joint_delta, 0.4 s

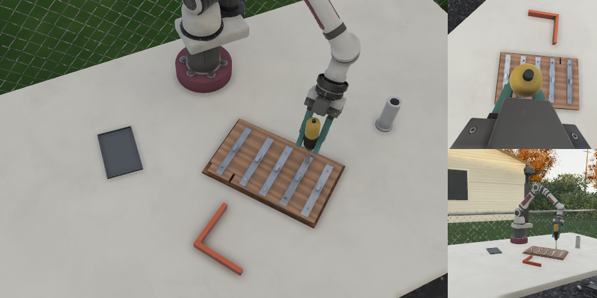R joints -25 34 99 -54 57 91, 446 83 144, 28 -39 -88, -82 -58 0, 32. Camera 942 -368 1071, -51 23 -83, 42 91 0

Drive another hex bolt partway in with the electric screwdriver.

R566508463626481354468
